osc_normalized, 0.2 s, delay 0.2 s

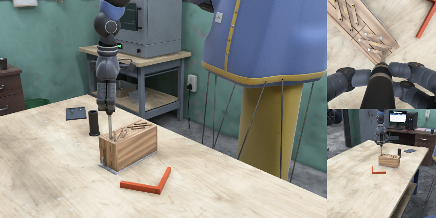R 708 163 225, 3 -7 -100, 36 93 -5, 16, tips 0 -24 158, 15 18 158, -15 11 159. Base. Camera 939 1100 593, -39 -85 -37, -91 41 0

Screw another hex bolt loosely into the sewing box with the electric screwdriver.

[0.000, 0.000, 0.000, 0.000, 0.000, 0.000, 0.99, 0.000, 0.000, 0.000, 0.000, 0.000, 0.000, 0.000, 0.000, 0.000, 0.000, 0.000, 0.000]
